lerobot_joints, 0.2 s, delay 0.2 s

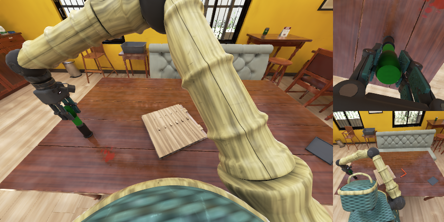R joints 130 -12 66 84 -44 -69 1, 589 358 177, 0 0 -100, -97 23 0, 36. Torso joints 455. Base. Camera 131 -16 548, 71 -14 -69, -20 -98 0
{"j1.pos": 130.0, "j2.pos": -11.7, "j3.pos": 66.1, "j4.pos": 83.5, "j5.pos": -43.9, "j6.pos": -69.2, "j7.pos": 0.6, "grip.pos": 32, "t1.pos": 455.2, "forward.pos": 0.0, "left.pos": 0.0, "turn_left.pos": 0.0}

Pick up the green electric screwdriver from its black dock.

{"j1.pos": 132.5, "j2.pos": -10.6, "j3.pos": 68.9, "j4.pos": 80.7, "j5.pos": -42.2, "j6.pos": -74.5, "j7.pos": -0.8, "grip.pos": 0, "t1.pos": 456.1, "forward.pos": 0.0, "left.pos": 0.0, "turn_left.pos": 0.0}
